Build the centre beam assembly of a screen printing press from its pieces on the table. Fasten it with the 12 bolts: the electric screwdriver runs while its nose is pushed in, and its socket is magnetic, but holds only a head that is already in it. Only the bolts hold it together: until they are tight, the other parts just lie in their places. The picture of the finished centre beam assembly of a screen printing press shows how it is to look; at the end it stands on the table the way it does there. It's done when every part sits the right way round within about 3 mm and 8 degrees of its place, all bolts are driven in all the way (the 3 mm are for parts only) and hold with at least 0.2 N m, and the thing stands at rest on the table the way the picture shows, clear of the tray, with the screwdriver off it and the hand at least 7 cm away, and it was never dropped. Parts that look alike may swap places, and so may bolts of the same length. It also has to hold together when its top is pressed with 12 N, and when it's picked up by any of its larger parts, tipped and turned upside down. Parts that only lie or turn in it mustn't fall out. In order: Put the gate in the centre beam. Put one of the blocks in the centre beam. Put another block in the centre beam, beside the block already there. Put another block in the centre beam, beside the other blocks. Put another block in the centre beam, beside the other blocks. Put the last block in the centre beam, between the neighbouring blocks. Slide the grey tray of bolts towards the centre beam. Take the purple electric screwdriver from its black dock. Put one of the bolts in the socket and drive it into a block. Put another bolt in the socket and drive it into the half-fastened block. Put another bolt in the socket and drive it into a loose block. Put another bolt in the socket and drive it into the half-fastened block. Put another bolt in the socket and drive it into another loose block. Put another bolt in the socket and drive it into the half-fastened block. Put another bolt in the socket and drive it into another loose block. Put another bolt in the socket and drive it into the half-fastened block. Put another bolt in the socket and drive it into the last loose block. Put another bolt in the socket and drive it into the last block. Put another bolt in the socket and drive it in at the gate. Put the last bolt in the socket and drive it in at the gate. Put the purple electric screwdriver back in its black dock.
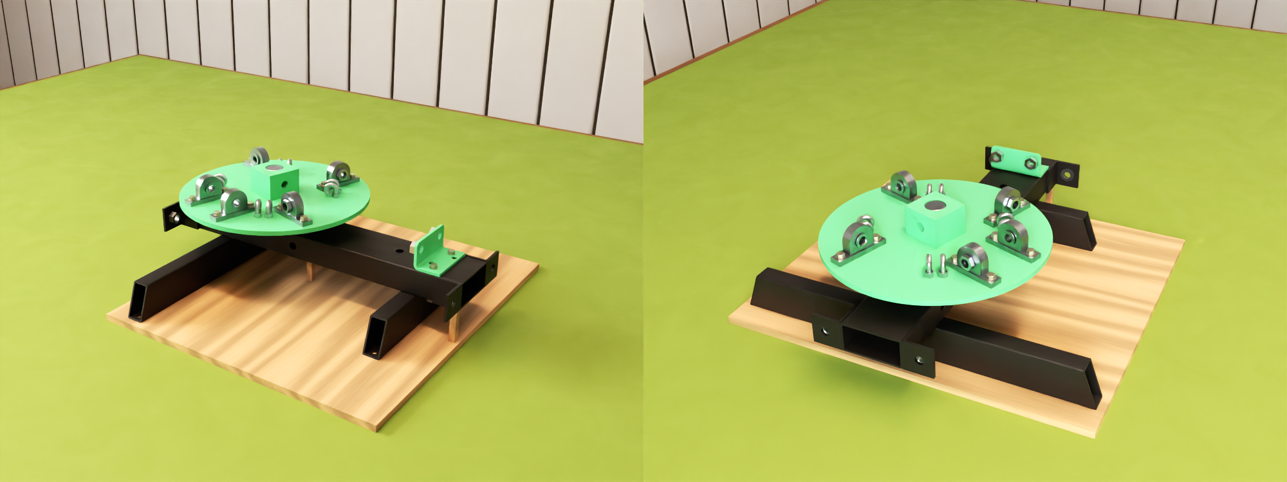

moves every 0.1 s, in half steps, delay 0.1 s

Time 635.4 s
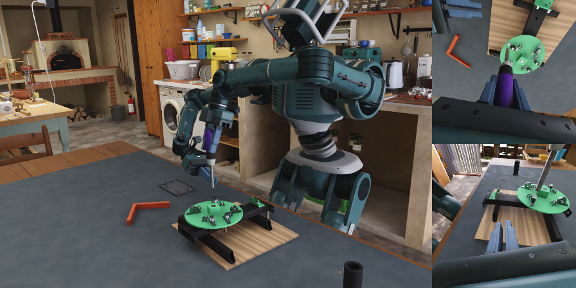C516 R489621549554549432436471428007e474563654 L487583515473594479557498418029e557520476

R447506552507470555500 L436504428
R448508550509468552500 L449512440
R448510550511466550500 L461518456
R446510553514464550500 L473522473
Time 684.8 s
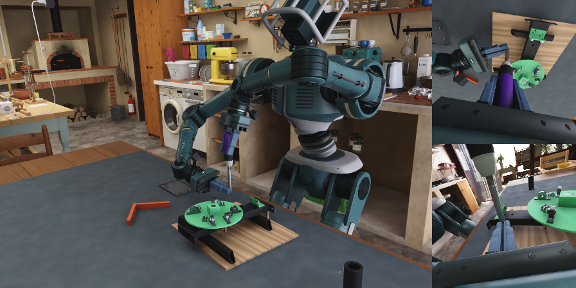C516 R503624533579522442441500419007e472580632 L503590533470594482548498412029e554520479

hold
R499500501 L499496499
R496500504 L499492499
R491498510500500503492 L500486494
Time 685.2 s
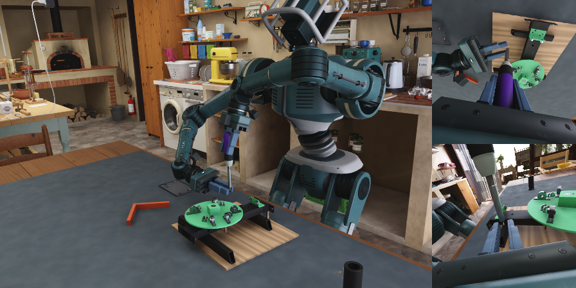C516 R503624534579522443441500419017e472580632 L502590533470594482548498412029e555520479

R481496518500500506500 L501478484
R469492528499498513500 L500474467
R457488542498494523500e487458532 L500474446
R446486553497492536500 L498478425e550492457
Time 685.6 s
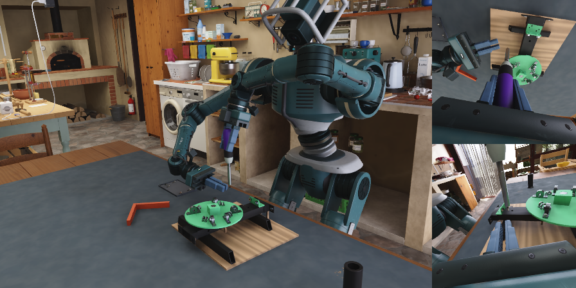C516 R498623538578527443442496419007e472577635 L502586528470594482547498412029e557518477

R438488562498488547500 L496482407
R437494569498484552500 L493492401499500501500
R434500575498480555500 L493502401
R433504577498478555500 L495510414
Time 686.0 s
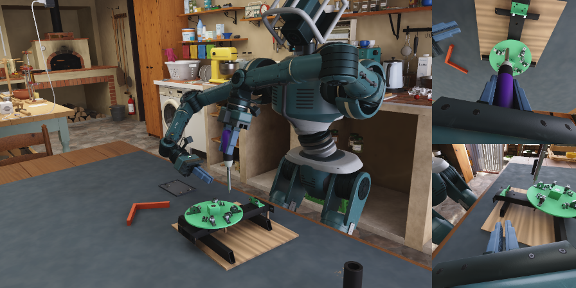C516 R485620552569551449455477414007e470565645 L501583509470594482547498412029e569518467

R434508575500476554500 L496516434
R431510575502474554500 L497520453
R428508575505470554500 L497520473
R425508576508468551500 L499514489
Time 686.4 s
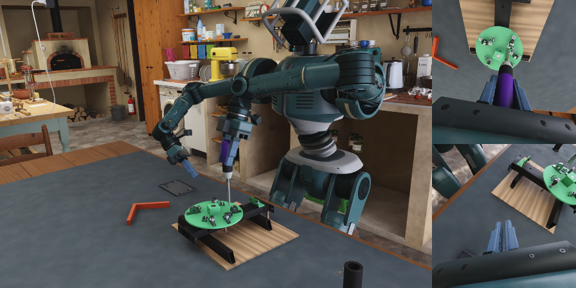C516 R472621567552576460482464408007e472557654 L500587496470594481547498412029e576522461

R425506576509468549500 L500508497
R428508575511466548500
R430514574512464546500
R432526571516462545500
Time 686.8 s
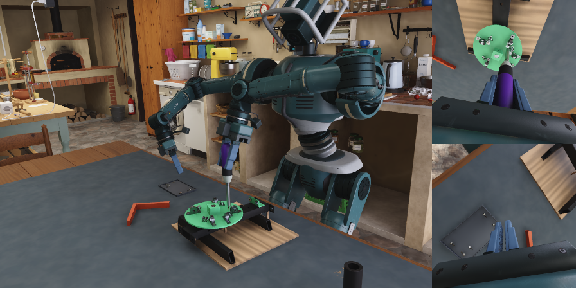C516 R457623583529593476517470406007e475552659 L500589495470594481547498412029e576523461

R434538567519462542500
R442546558519466536500
R451552547516472530500e497502497
R466552534512480522500 Le501496501
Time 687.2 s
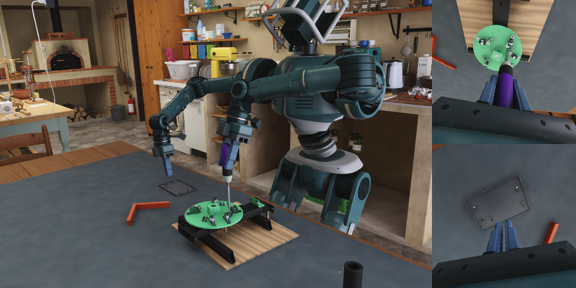C516 R445631596506600493547491412007e476552661 L500589495470594481547498412029e576523461

R480546519509488514500
R492538512505492507500
R499526504
R500514500
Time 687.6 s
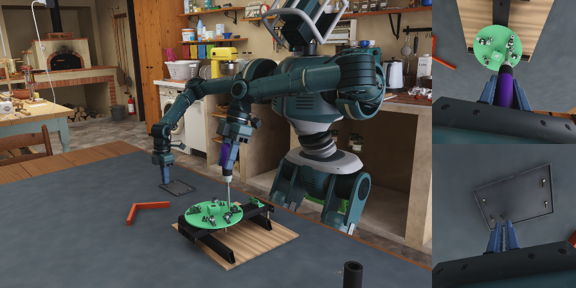C516 R441640600498600498555500417007e475553660 L500589495470594481547498412029e576523461

hold
R500502500
hold
hold
hold
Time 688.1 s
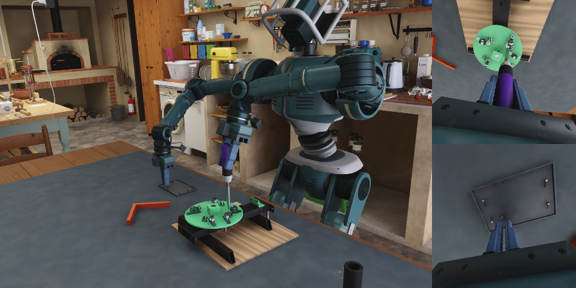C516 R441642600498600498555500417007e475553659 L500589495470594481547498412029e576523461

hold
hold
hold
hold
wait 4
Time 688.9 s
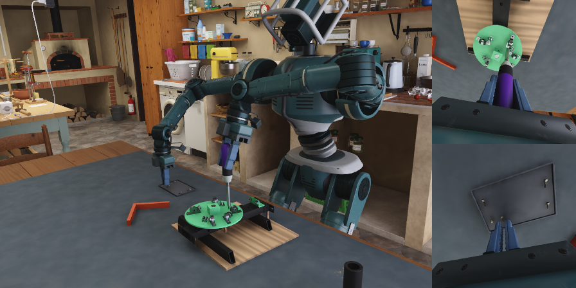C516 R441642600498600498555499416007e475553659 L500589495470594481547498412029e576523461

hold
hold
hold
hold
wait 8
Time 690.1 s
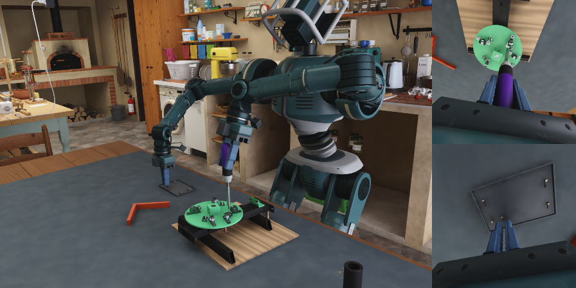C516 R441642600498600498555499416007e475553659 L500589495470594481547498412029e576523461

hold
hold
hold
hold
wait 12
